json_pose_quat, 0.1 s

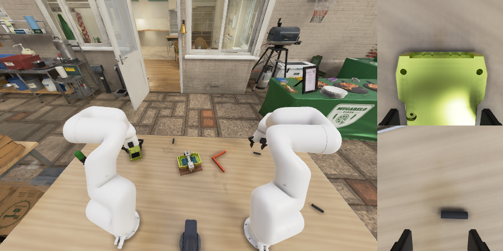R 551 -475 88, 0 0 -100, -23 -97 0, 66. L 516 456 31, 0 0 -100, 45 -89 0, 89. Camera -76 4 816, 75 4 -66, 5 -100 0
{"right": {"position": [0.551, -0.475, 0.088], "rotation": [0.001, 0.993, -0.115, -0.001], "gripper": 0.066}, "left": {"position": [0.516, 0.456, 0.031], "rotation": [0.001, -0.973, -0.232, 0.001], "gripper": 0.089}}

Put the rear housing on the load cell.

{"left": {"rotation": [0.005, -0.973, -0.232, 0.001], "gripper": 0.065}}
